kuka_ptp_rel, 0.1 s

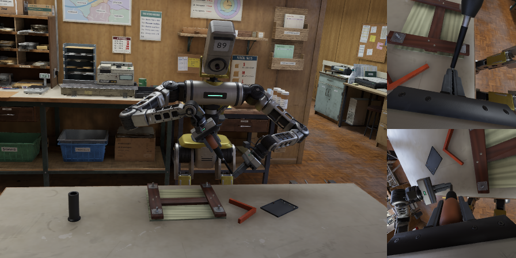R joints 63 43 -62 122 87 -73 73, 364 -35 994, 2 58 -82, 0 -82 -58, 34. L joints 37 48 -57 112 -96 61 -45, 367 73 863, -2 -66 -75, -100 3 0, 2. Torso joints 425. Base. Camera 1874 -374 1515, -95 15 -28, 14 99 6

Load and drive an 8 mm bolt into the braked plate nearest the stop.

R: PTP_REL {A1 -0.27, A2 -0.16, A3 -0.21, A4 -0.10, A5 -0.40, A6 0.22, A7 -0.05}
R: GRIP(24.7)
L: PTP_REL {A1 0.01, A2 0.01, A3 0.00, A4 0.05, A5 -0.02, A6 0.01, A7 0.05}
L: GRIP(0.0)
